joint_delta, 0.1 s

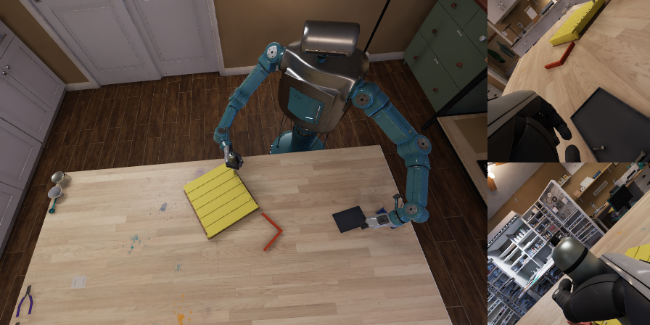R joints 52 22 -35 72 114 -43 17, 620 -32 201, -21 98 -4, 98 20 -4, 0, tips 35 64 103, 20 38 68, 6 37 67. L joints 28 71 -15 63 110 -67 -70, 471 561 59, 4 -3 -100, -77 64 -5, 3, tips 17 -34 107, 18 -60 108, 7 -43 74. Torso joints 238. Base. Camera 955 301 1157, -32 -32 -89, -62 78 -6

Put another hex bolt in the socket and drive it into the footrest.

R495496504492506497493500t499501499i501508491m500509490 L502500499501498500502499t500500500i500500500m500500499
